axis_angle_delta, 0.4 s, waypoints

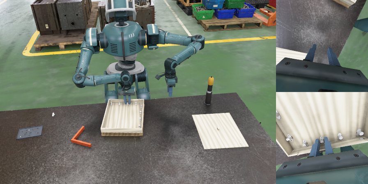R 319 0 41, 0 0 -100, -13 -99 0, 17. L 399 281 151, 0 1 -100, -100 0 0, 39. Base. Camera 1712 16 1035, -84 4 -55, 7 100 -4

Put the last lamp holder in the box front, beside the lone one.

right position: 0.0 -0.1 2.4
left position: 0.0 0.0 0.0
